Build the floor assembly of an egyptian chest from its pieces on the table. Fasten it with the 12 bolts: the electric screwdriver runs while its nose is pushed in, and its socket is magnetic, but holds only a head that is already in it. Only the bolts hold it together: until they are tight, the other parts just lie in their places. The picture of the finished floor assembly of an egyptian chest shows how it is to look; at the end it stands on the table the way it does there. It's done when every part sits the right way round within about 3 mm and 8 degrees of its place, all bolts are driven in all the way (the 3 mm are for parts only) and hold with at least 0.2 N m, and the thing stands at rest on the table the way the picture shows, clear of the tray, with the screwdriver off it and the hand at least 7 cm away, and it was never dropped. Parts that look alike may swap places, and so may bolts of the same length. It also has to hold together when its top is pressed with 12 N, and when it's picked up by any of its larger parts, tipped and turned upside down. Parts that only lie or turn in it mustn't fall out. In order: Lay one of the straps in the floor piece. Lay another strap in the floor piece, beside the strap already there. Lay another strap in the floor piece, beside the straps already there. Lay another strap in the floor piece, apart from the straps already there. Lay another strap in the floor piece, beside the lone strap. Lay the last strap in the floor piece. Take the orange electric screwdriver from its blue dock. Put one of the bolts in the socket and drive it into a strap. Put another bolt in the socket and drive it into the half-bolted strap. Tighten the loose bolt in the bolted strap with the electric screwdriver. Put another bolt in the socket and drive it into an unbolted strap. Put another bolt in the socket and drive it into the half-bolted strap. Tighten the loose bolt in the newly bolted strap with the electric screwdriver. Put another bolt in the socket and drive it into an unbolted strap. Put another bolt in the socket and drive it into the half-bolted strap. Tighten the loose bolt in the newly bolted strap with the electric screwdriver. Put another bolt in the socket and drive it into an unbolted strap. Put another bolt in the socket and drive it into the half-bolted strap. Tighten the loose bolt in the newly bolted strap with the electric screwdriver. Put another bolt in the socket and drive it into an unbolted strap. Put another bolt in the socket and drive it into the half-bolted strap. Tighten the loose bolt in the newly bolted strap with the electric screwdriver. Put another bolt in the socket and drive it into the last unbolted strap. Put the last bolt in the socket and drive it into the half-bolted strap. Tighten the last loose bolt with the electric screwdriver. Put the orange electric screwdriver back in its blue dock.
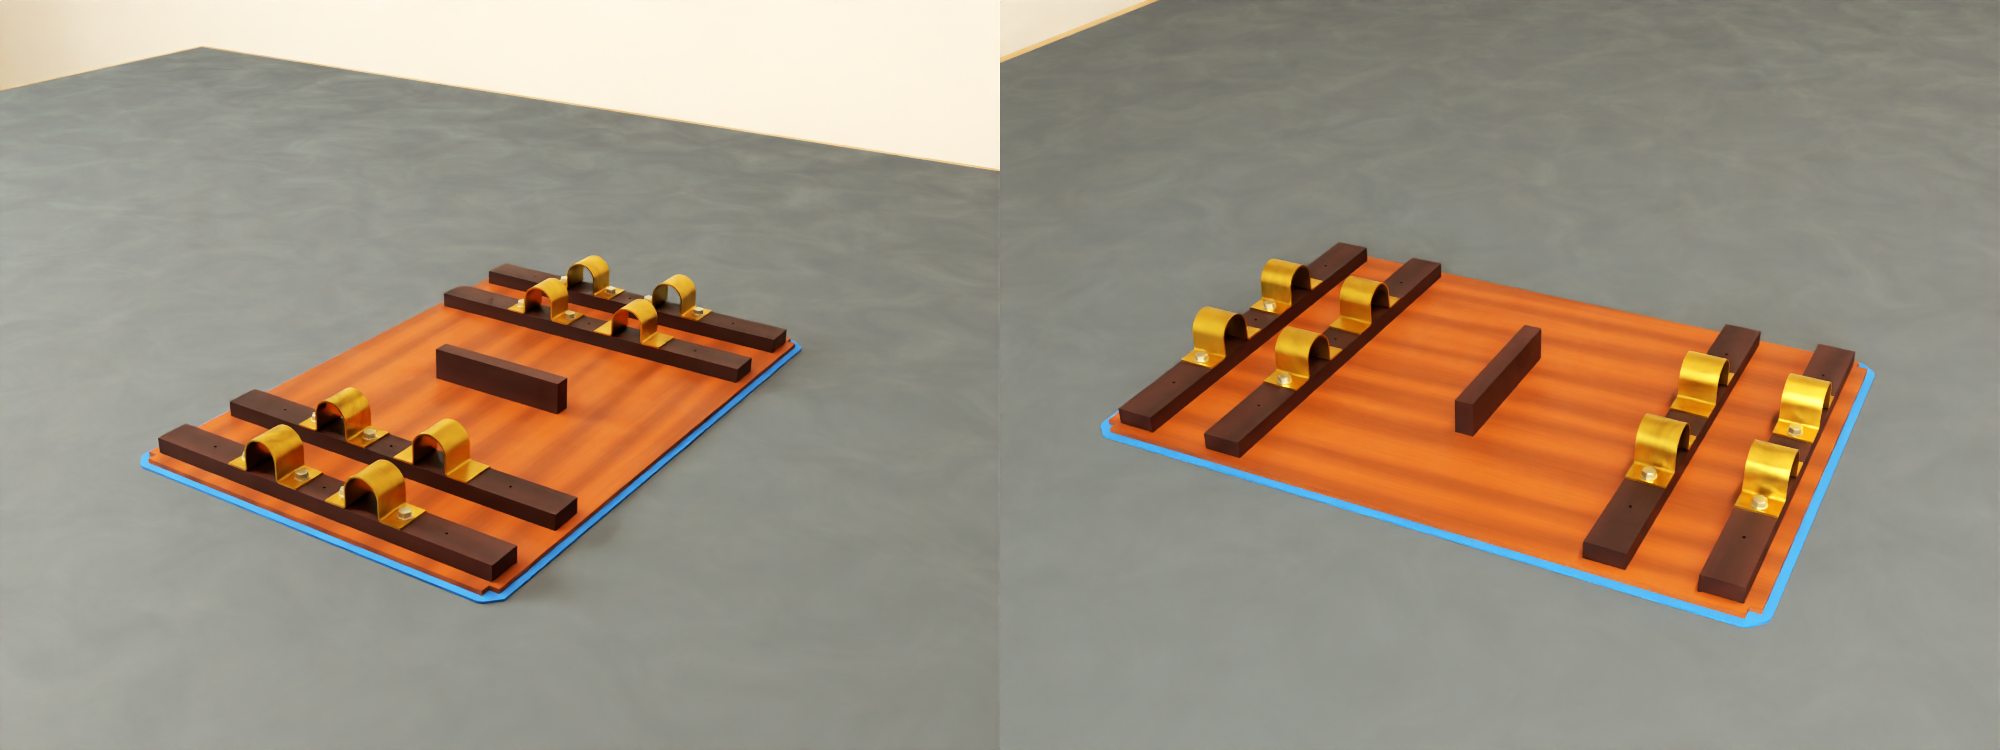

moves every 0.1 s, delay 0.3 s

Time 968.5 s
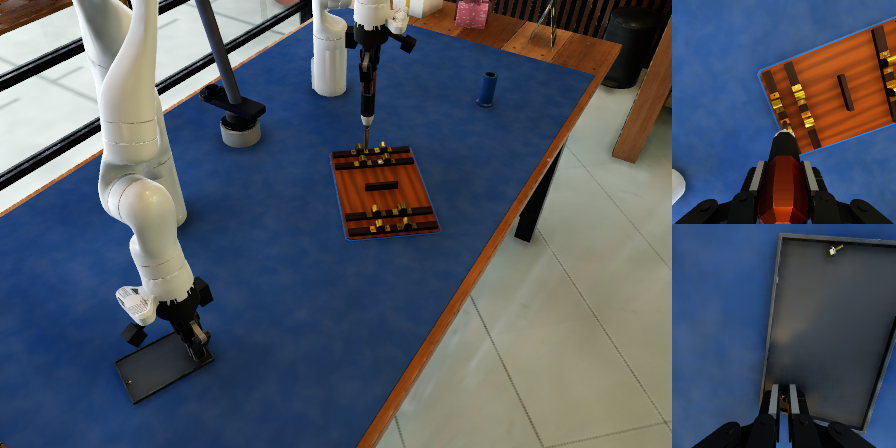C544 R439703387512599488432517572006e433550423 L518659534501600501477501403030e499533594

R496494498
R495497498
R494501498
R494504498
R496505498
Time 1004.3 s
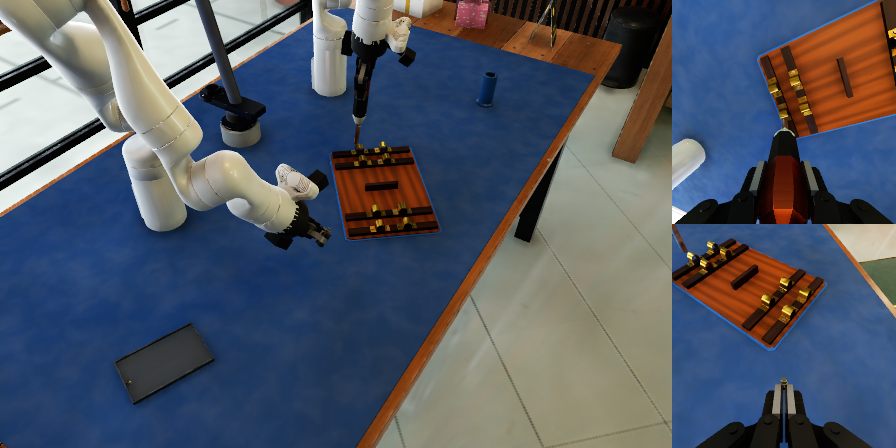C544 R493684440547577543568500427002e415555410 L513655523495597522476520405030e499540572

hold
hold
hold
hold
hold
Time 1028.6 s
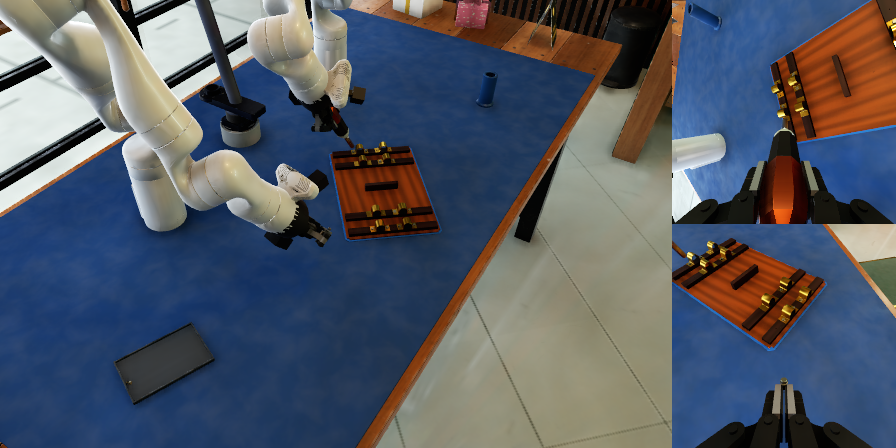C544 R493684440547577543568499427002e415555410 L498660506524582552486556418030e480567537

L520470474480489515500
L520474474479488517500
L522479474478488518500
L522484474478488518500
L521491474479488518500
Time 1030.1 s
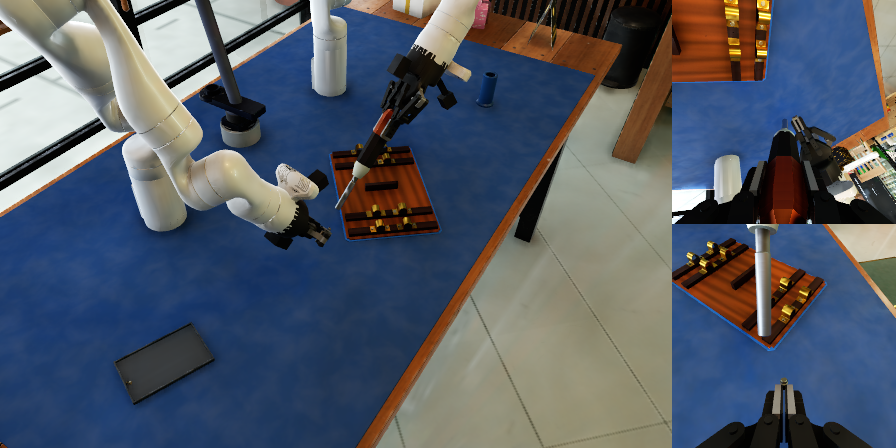C544 R493684440547577543568499427002e415555410 L522647470447573457531469410030e527550564

L498504497
L498501499
hold
hold
L500499500499499501500
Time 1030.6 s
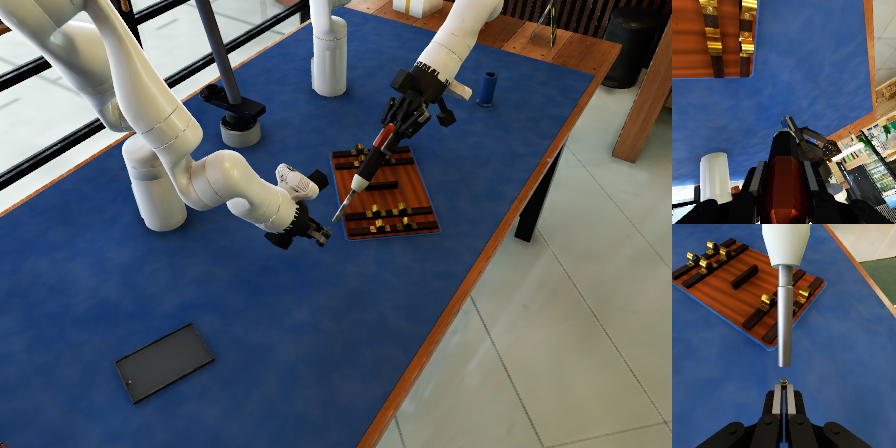C544 R493684440547577543568499427002e415555410 L522651466445568452535467412030e533553562

Le498500499
hold
hold
hold
hold
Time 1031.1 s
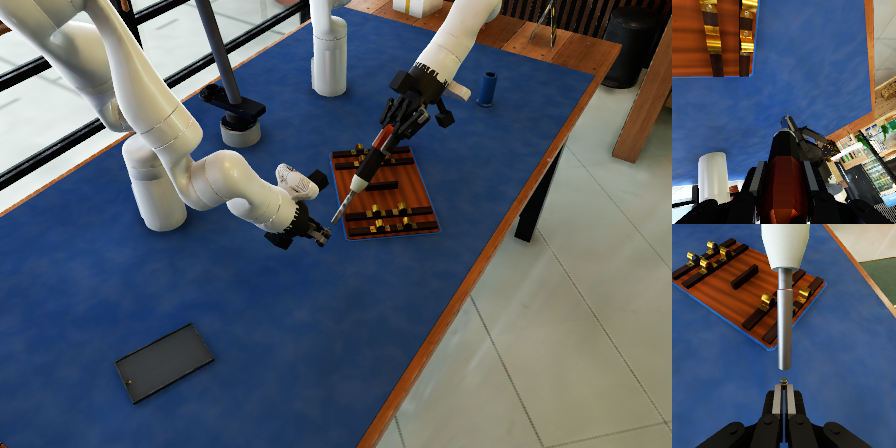C544 R493684440547577543568499427002e415555410 L522651466445567451536467413030e532553561

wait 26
L499500500
L498502499
L497504498
R500499500 L497505498
L498504498
L498502498
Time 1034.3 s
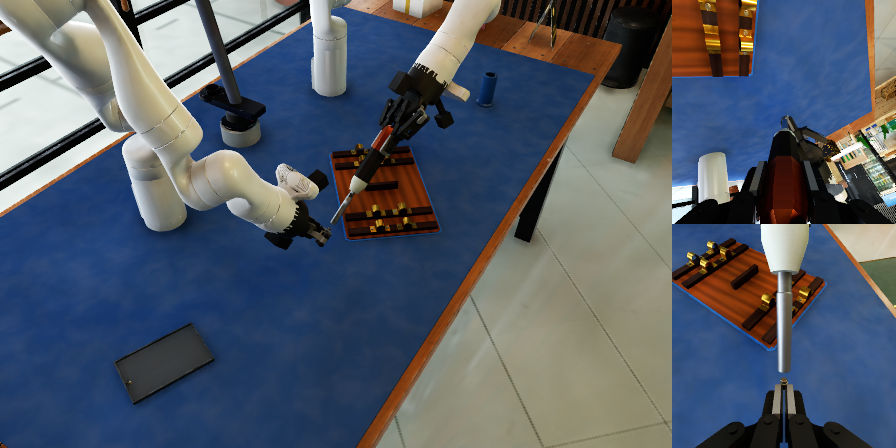C544 R493684440547577543568499427002e415555410 L521652466445567451536466413030e532553561

L498501499
L499501499
L499501499
L498500498
L496498497501500499500
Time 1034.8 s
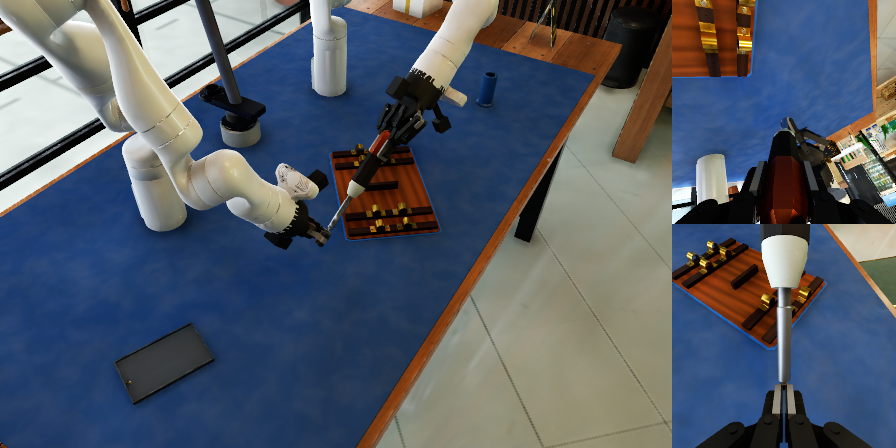C544 R493684440547577543568500427002e415555410 L520654465445567451536466413030e532554560

L494495495502501497500
L490491493505501494500
L487488491507500493500
L486487489508500491500
L488490490507498494500
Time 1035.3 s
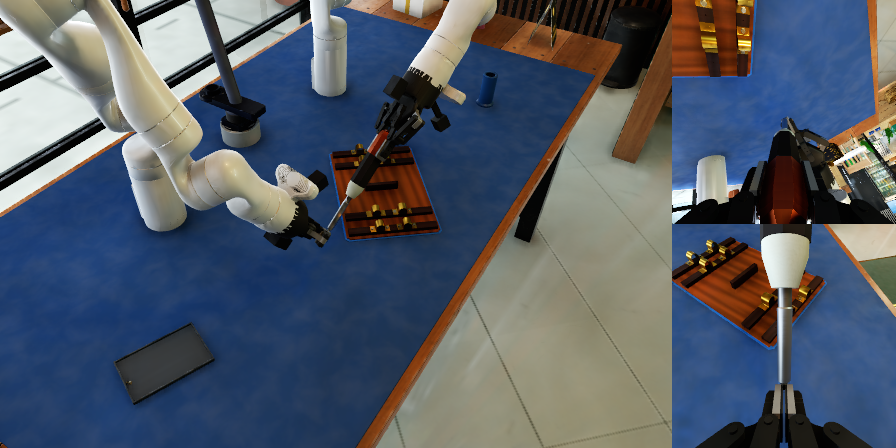C544 R493684440547577543568500427002e415555410 L519652464447571454534468412030e530554559

L493496494508490502500
L498501498509482509500
L499501499510479511500
L497500499511479510500
L497500500511479510500
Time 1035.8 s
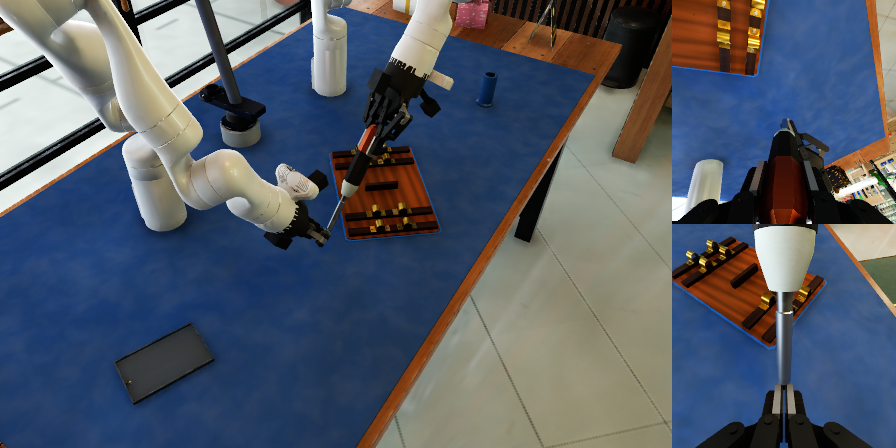C544 R493684440546578543568499427002e415555411 L515647460456582462541480411030e518552556

L498501500510478511500
L498501500510478511500e492500498
L497500499511479510500
L497499499511479510500
L499499500511479511500
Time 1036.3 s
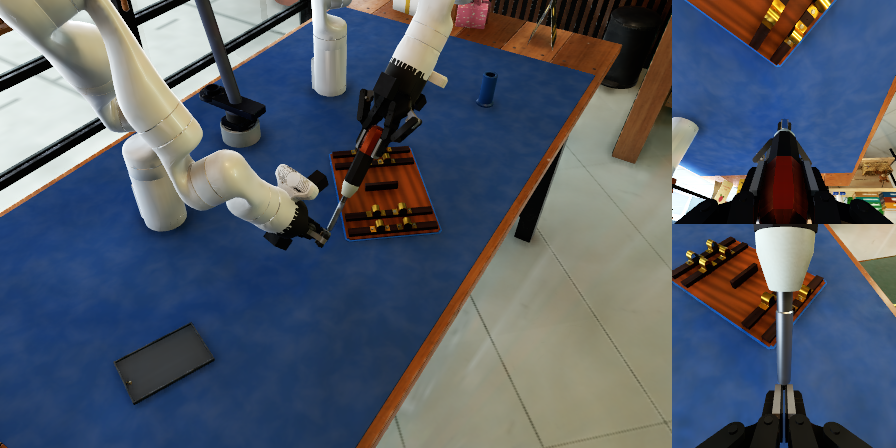C544 R493684440546578543568500427002e415555411 L515648460456581460574507433030e516552555

L499499500511479511500
L499500500510479511500
L498499500511478510500
L499499500510481509500
L499499499505490505500
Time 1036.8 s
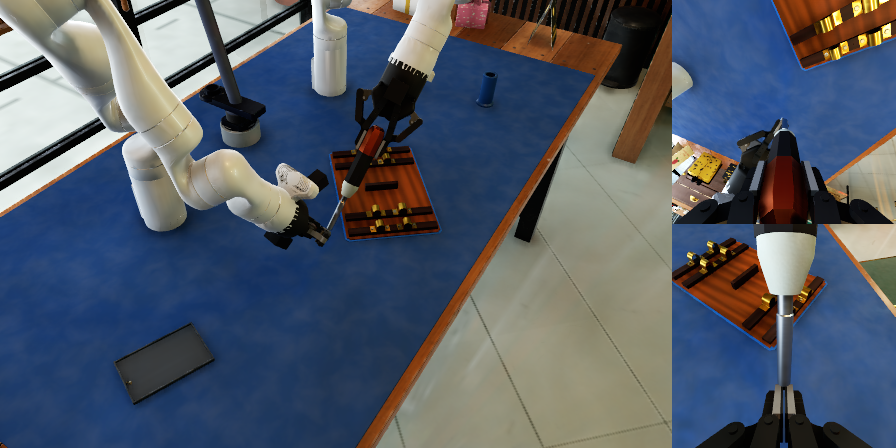C544 R493684440546577543568500427002e415555411 L514648460457581460589533470030e513552554

L500500499501497502500
hold
hold
hold
hold
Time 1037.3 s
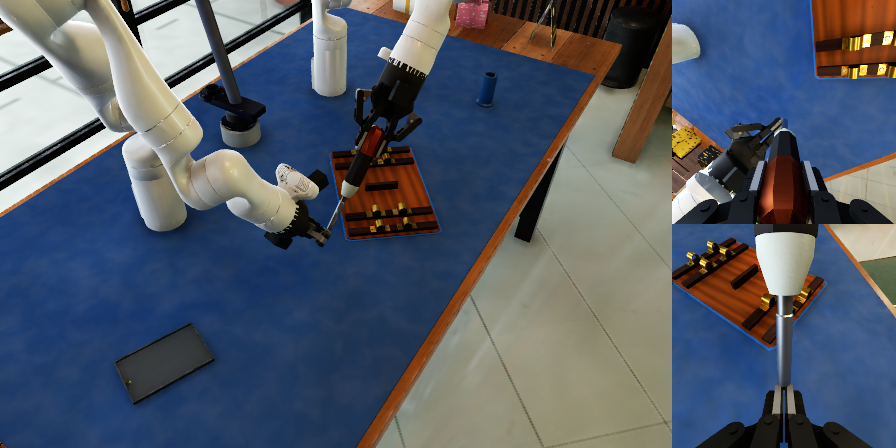C544 R493684440547577543568499427002e415555411 L514648460458581460590544493030e511552554

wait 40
R500500501500500500514
R500500501500500500508
hold
hold
hold
hold
L501498500
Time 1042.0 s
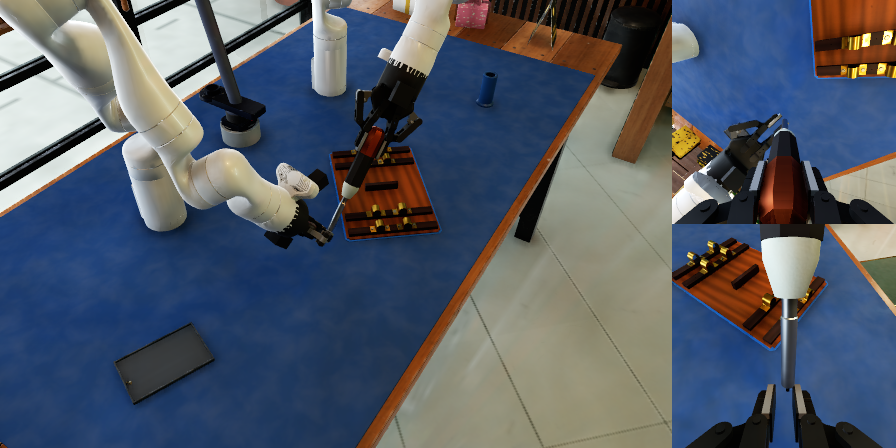C544 R493684440546577543568500427014e415555411 L514648460458581460590543493030e511552554

hold
L500497501
L501496502
R500499499 L503494503
R499498498 L505492507500502499500
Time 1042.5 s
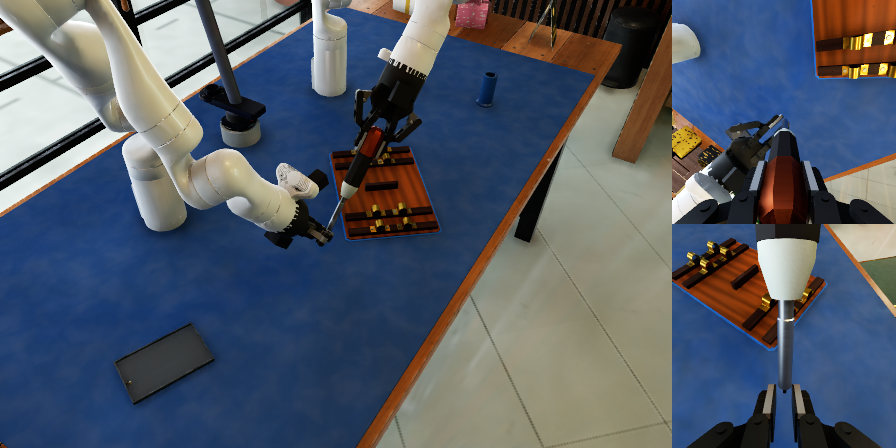C544 R493684440547577543568499427014e415555411 L514648460457581460590544493030e511552554

R496496496 L506490512499505497500
R491494492500500501500 L505489519498509494500
R485492487499501502500 L505489525497513491500
R478493482497501504500 L505489531496518488500e491486520
R472495478496501505500 L506492537497521486500
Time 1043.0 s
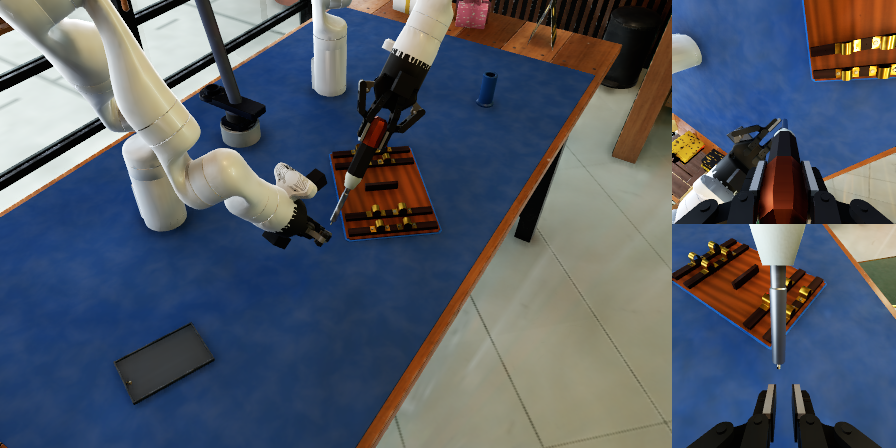C544 R492683439546577543568500427014e414554411 L516644464458582461591541488030e511550556

R467498473496501507500 L506494539497524485500
R463501470495501508500 L506495540497526484500
R463503469494501508500 L506497541498528484500
R463504468494501508500 L505500542499529485500
R462504468495502509500 L505501542500530485500
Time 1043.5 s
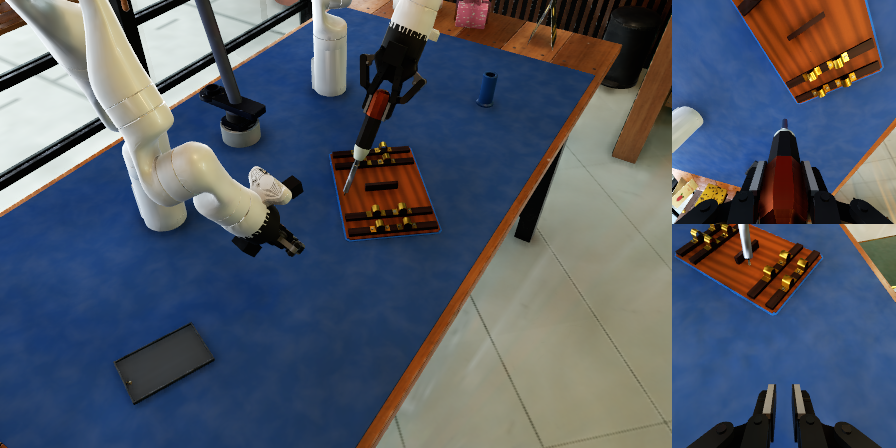C544 R478680427540584537567501426014e410548420 L519640482467589470587517454030e507543567

R461504468494502509500 L504502543501531486500
R461505470494502509500 L504504544501532487500
R461507471494501508500 L505506545502532487500
R462507470494501508500 L505508545503532488500
R462508469494502508500e504500501 L504511543504532489500
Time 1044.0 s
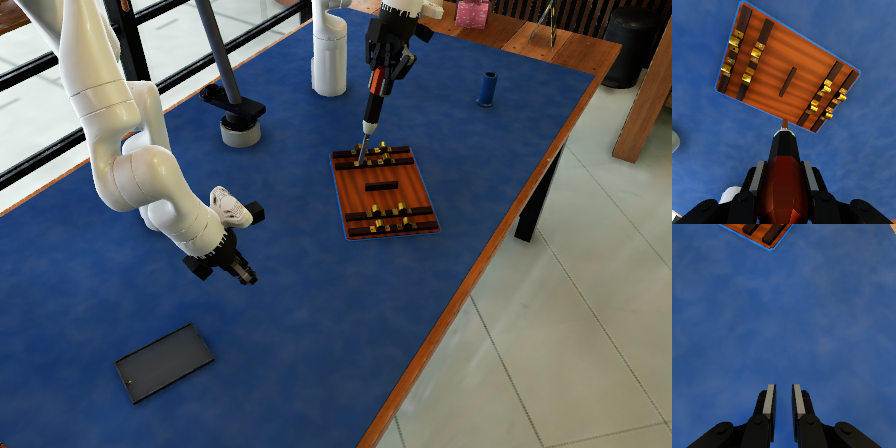C544 R458682411529592527564502423014e407544425 L521641504480597483551496414030e504537581

R462508470493502509500 L504514542505530491500
R462509470493502509500 L504515536505526492500
R463511470494501508500 L503515529505520494500
R462513469494502508500 L501515521503514496500
R462514470493502508500 L500513512502509498500
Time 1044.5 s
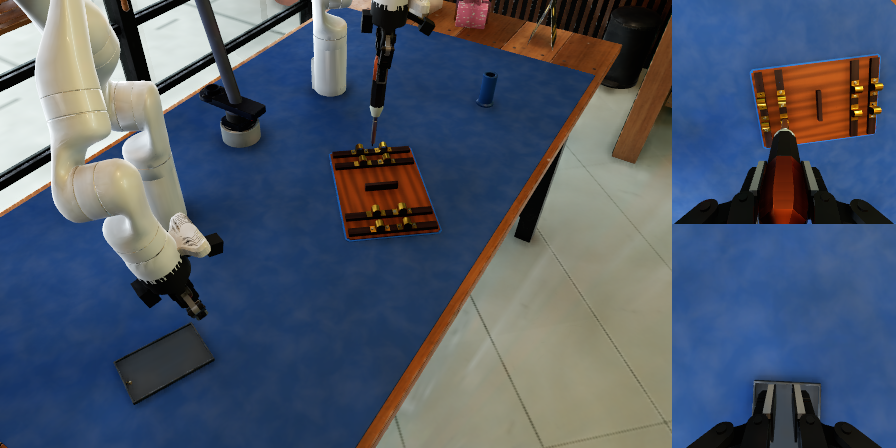C544 R438686395517597515561502421014e407544425 L524647527494600496496496400030e501533594

R465514472493502507500 L500511505
R470516476495501506500 L500507501501501500500
R477515480496501505500 L500504501
R485514486497501504500
R492511492497501503500
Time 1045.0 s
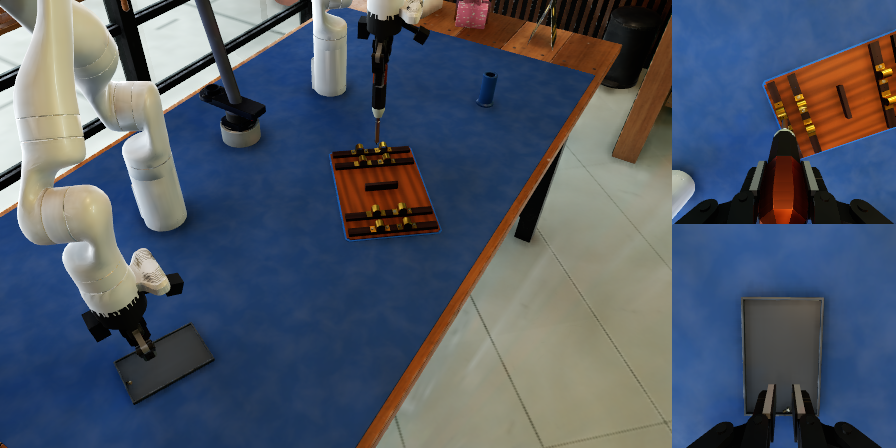C544 R419693379505600504558501419014e407547420 L524654535499600501477501403030e500533596

R497508497
R499505499
hold
hold
hold
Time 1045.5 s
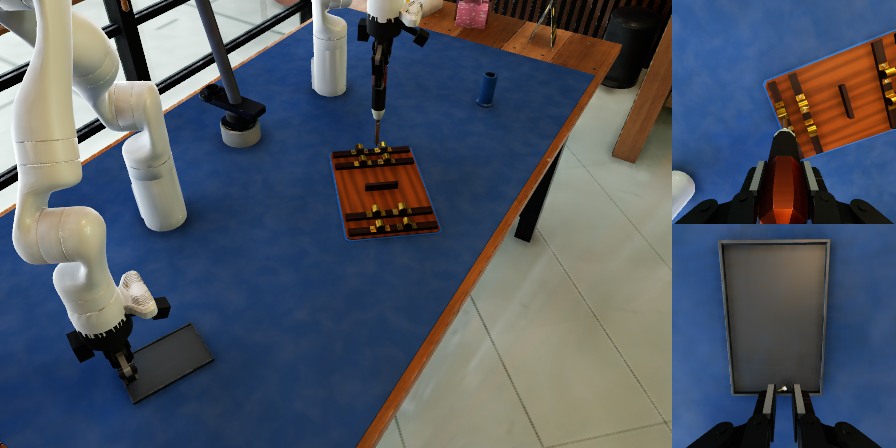C544 R413699374500600500557500418014e408551414 L524655535499600502477501403030e501533595

hold
hold
hold
hold
hold
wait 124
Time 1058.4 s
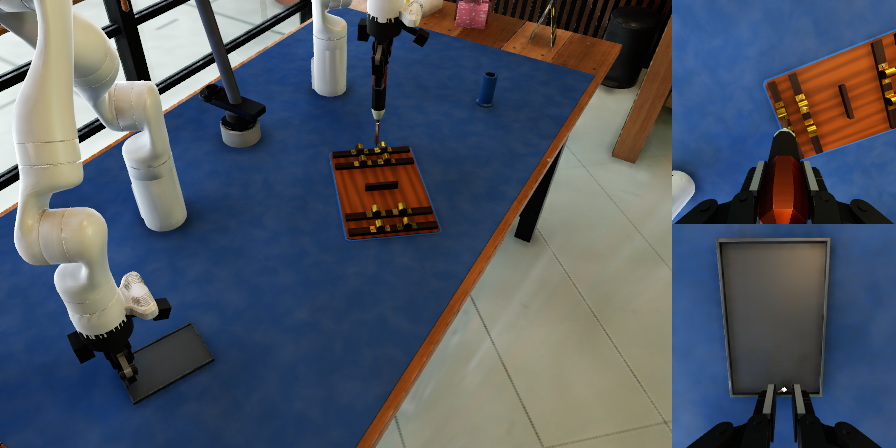C544 R413699374500600500557500418014e408552414 L524655535499600501477501403030e501533595

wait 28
R500501500
R500503501 L500501500
R500506501 L501503500
R500508501 L501505501
R500508501 L501504501
R500508501 L500504501
R500506500 L500504500
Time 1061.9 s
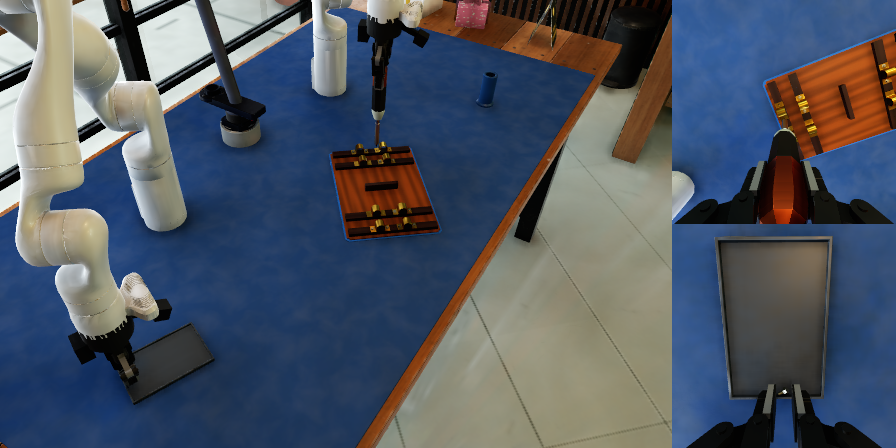C544 R413700374500600500557500418014e408552413 L524656535499600502477501403030e501533595

L500504500
R500501500 L500502500
L500501501
hold
hold
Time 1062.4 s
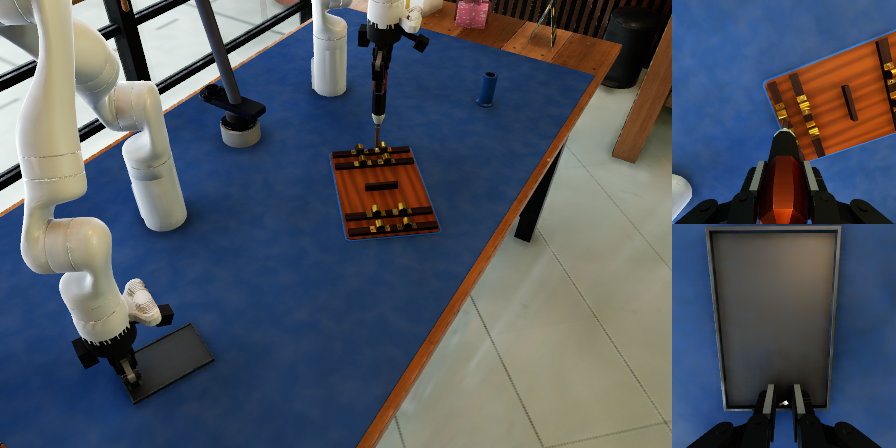C544 R413704374500600500557500418014e408554411 L525659535499600501477501403030e501533594

R500501500500500500493
hold
L500499499
hold
hold
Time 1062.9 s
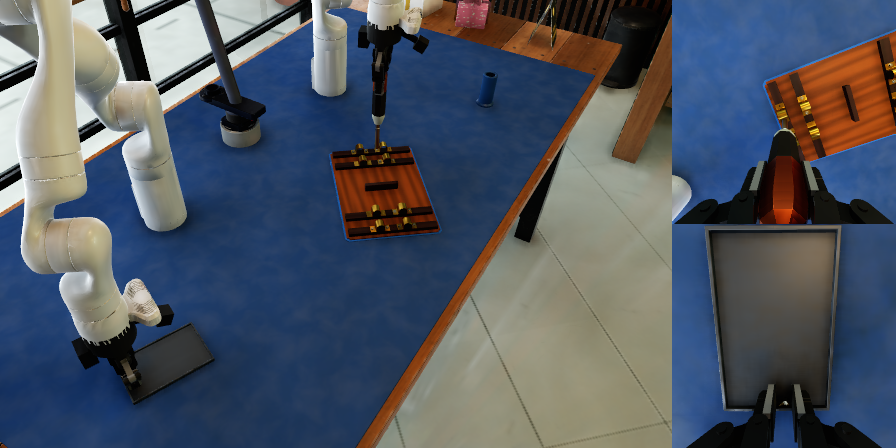C544 R413704374500600500557500418014e408554411 L525659535499600501477501403030e501533593

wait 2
R500499500
R500498500
R501495501
R503493503
R505493506
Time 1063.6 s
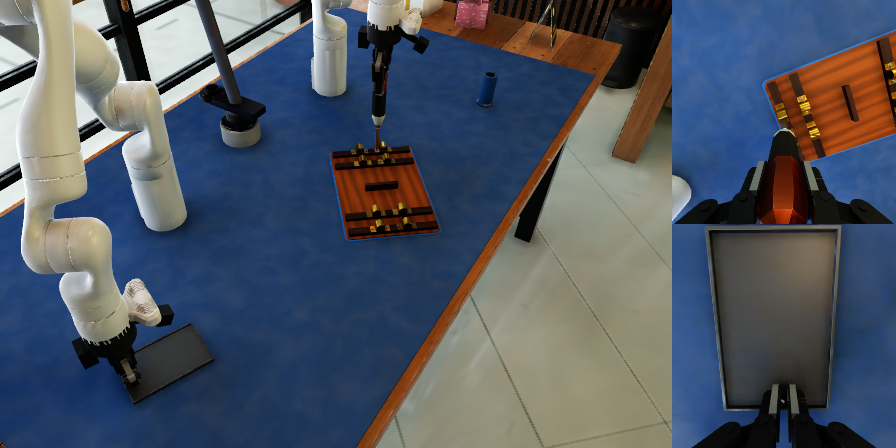C544 R413704374500600500557500418006e408554411 L525659535499600501477501403030e501533593

R507495508
R507499509
R507502508
R505504506
R503505502
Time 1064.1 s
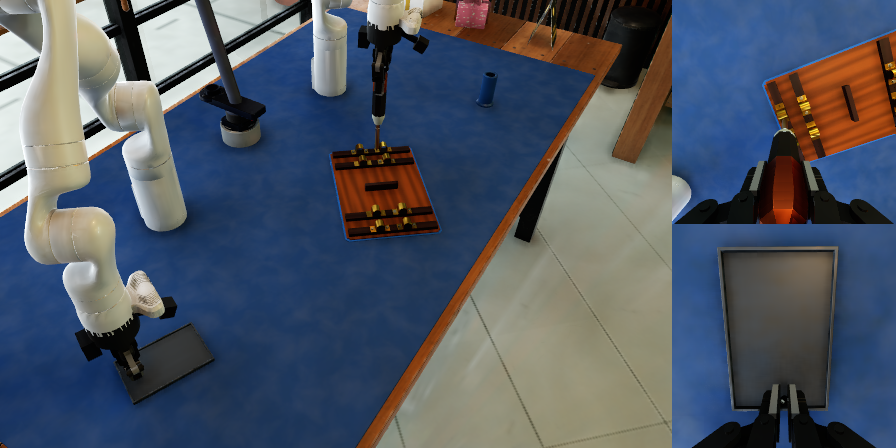C544 R415701376500600500557500418006e409552414 L525659535499600502477501403030e501533593

R501505500
R501504500
R500502500
R500501500500500500508
hold
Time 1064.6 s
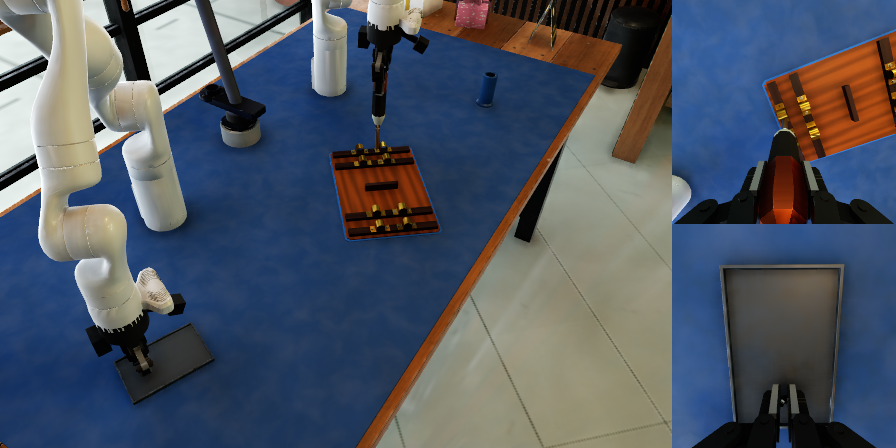C544 R417703379500600500557500418006e411552413 L525659535499600501477501403030e501533593

hold
hold
hold
hold
hold
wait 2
